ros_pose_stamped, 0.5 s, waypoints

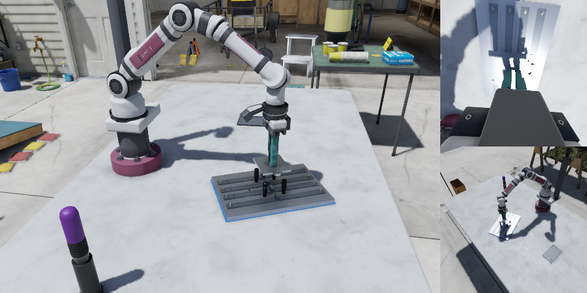R 465 -90 864, 0 0 -100, 40 -92 0, 7. Camera 501 -946 1355, -19 87 -46, 98 20 -3
pose: {position: {x: 0.4645, y: -0.0900, z: 0.8635}, orientation: {x: -0.979, y: -0.205, z: -0.002, w: 0.001}}
gripper: {position: 0.0074}

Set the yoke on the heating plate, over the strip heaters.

pose: {position: {x: 0.4638, y: -0.1005, z: 0.8532}, orientation: {x: -0.978, y: -0.209, z: 0.002, w: 0.001}}
gripper: {position: 0.0000}
